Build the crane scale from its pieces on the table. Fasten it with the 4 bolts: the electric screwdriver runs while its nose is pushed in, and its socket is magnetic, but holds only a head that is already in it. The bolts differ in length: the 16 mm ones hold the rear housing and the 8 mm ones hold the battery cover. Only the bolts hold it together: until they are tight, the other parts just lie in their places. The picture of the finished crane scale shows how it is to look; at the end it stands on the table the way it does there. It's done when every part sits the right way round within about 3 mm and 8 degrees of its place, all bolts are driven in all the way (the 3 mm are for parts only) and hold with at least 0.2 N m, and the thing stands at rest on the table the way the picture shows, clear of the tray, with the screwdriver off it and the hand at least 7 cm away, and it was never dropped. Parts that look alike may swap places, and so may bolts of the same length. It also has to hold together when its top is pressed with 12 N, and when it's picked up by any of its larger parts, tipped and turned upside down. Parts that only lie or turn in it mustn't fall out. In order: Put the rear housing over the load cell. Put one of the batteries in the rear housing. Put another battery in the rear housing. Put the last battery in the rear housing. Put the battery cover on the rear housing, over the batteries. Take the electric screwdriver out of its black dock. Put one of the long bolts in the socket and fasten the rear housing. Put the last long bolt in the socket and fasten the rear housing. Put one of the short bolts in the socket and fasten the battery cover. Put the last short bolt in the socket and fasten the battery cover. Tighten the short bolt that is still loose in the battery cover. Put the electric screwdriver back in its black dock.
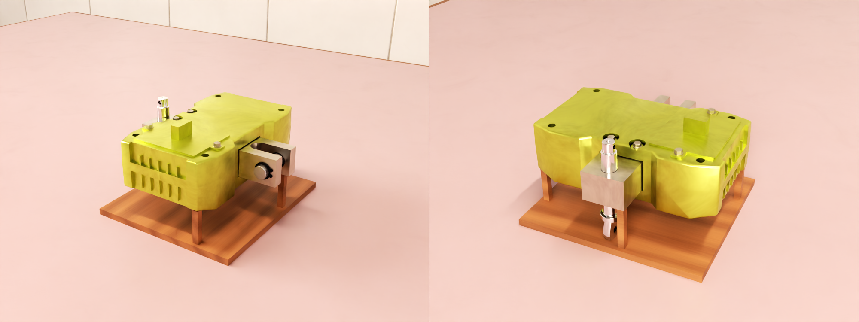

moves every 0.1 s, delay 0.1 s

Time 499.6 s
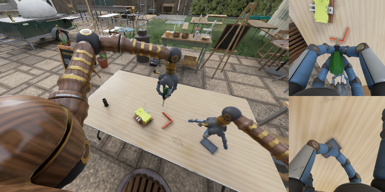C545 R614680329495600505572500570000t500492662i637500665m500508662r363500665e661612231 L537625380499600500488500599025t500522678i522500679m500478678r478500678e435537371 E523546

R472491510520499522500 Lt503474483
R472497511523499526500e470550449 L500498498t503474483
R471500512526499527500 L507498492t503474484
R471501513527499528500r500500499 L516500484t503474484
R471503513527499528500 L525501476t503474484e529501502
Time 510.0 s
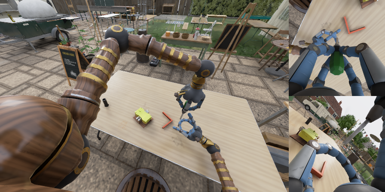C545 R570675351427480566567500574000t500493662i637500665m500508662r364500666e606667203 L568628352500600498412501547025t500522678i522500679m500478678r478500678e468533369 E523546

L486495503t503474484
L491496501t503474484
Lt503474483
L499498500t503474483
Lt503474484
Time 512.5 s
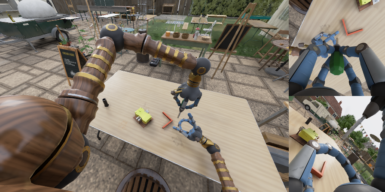C545 R570675351427480566567500574000t500493662i637500665m500508662r364500666e606667203 L564627353500600498412501547025t500522678i522500679m500478678r478500678e464532370 E523546

L503502497501528500500t503474483
L506504497501540499500t503474484e509515503
L508504496500544499500t503474484
L507503496500542500500t503474484e510514502
L506503496500538500500t503474484
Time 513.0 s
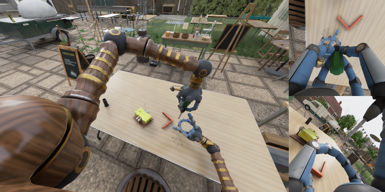C545 R570675351427480566567500574000t500493662i637500665m500508662r364500666e606667203 L567629352500600499448501585025t500522678i522500679m500478678r478500678e467537371 E523546

L504503497501528500500t503474484e507509501
L501503497501514500500t503474484
Rm501499499 L500501498500505499500t503474483
L500501498t503474483
L500501498t503474484
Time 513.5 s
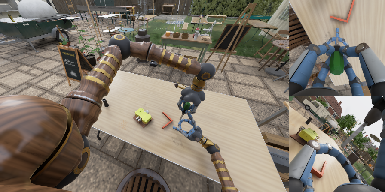C545 R570675351427480566567500574000t500493662i637500665m500508662r364500666e605667203 L569632351499600499488501599025t500522678i522500679m500478678r478500678e470542372 E523546

L500501497t503474484
L500500498t503474484
Lt503474483
Lt503474483
Lt503474484
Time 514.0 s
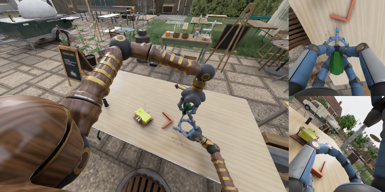C545 R570675351427480566567500574000t500493662i637500665m500508662r364500666e605667203 L570633351499600499488501599025t500522678i522500679m500478678r478500678e470543371 E523546

Lt503474484
Lt503474484
Rm500499500 Lt503474483
Lt503474483
Lt503474484
Lt503474484
Lt503474484
Lt503474483
Lt503474483
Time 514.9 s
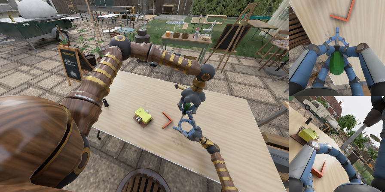C545 R570675351427480566567500574000t500492662i637500665m500508662r364500666e605667203 L570633351499600499488501599025t500522678i522500679m500478678r478500678e470543371 E523546

Rm499499499 Lt503474484
Lt503474484
Lt503474484
Rm500499499 Lt503474483
Lt503474483
Lt503474483
Lt503474484
Lt503474484
Lt503474484
Lt503474483
Lt503474483
Lt503474483
Lt503474484
Lt503474484
Lt503474484
Lt503474483
Lt503474483
Lt503474483
Lt503474484
Lt503474484
L498500499t503474483
L498501500t503474483
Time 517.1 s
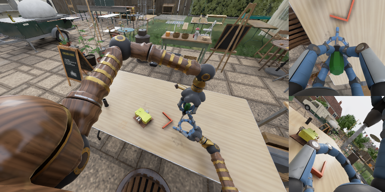C545 R570675351427480566567500574000t500492662i637500665m500508662r364500666e605667203 L570633351499600499488501599025t500522678i522500679m500477678r478500678e470543371 E523546

L497502500t503474483
L497501500t503474484
L498501499t503474484
L499500499t503474483
L499500499t503474483
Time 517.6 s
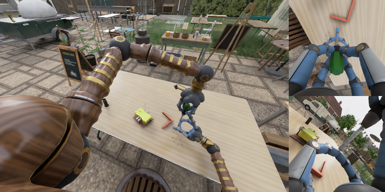C545 R570675351427480566567500574000t500492662i637500665m500508662r364500666e606667203 L570634351499600499488501599025t500522678i522500679m500477678r478500678e470544372 E523546

L499500500t503474483
L499500500t503474484i460501472
Rm501499500 Lt503474484
L498501499t503474484e503499499
L498502499t503474484
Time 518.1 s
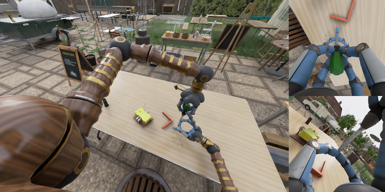C545 R570675351427480566567500574000t500492662i637500665m500508662r364500666e605667203 L570635351499600499488501599025t500522678i522500679m500477678r478500678e470544372 E523546

L498499499500499500500t503474484i461501472
L498496499500497500500t503474483r539500472
L498496499500491500500t503474483i460501471
L499497499500485500500t503474483
L499500499500487500500t503474483
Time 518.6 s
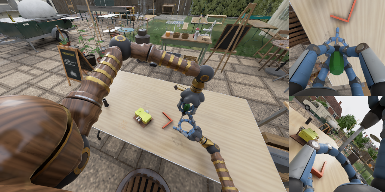C545 R570675351427480566567500574000t500492662i637500665m500507663r364500666e605667203 L570635351499600499481501598025t500522678i522500679m500478678r478500678e470543371 E523546

L499502499500494500500t503474484i460501472
L498500499500497500500t503474483i461501472
L498496499500497500500t503474483e501496499
L498496499500491500500t503474483i460501471
L498497499501485500500t503474483
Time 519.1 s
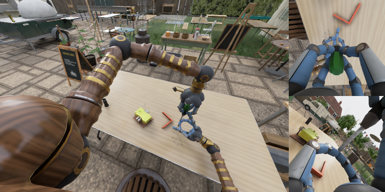C545 R570675351427480566567500574000t500492662i637500665m500507663r364500666e605667203 L570635350499600499467501594025t500522678i522500679m500477678r478500678e470542371 E523546

L498501500501487500500t503474483
L499503499500494500500t503474484i460501472
L499500499500497500500t503474483i461501472
L498497499500497500500t503474483
L498496499500491500500t503474483i460501471e500497499
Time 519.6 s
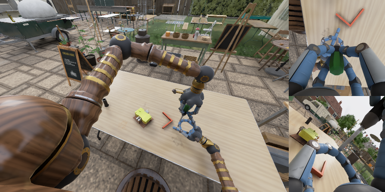C545 R570675351427480566567500574000t500492662i637500665m500507662r364500666e605667203 L570635350499600499451500587025t500522678i522500679m500477678r478500678e471541371 E523546

L498497499500485500500t503474483
L499500499500487500500t503474483
L500503499500493499500t503474484
L499501499500497499500t503474484i460501472
L498496499500497500500t503474483i461501472e501497499
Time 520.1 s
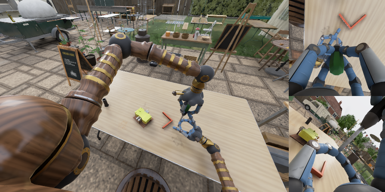C545 R570675351427480566567500574000t500492662i637500665m500507663r364500666e606667203 L570635350499600499436500577025t500522678i522500679m500478678r478500678e471540371 E523546

L498495499500491500500t503474484
L499497499500485500500t503474483i460501471
L499501499500487500500t503474483
L498502500500494500500t503474483e502500500
L498499500500497500500t503474484i460501472
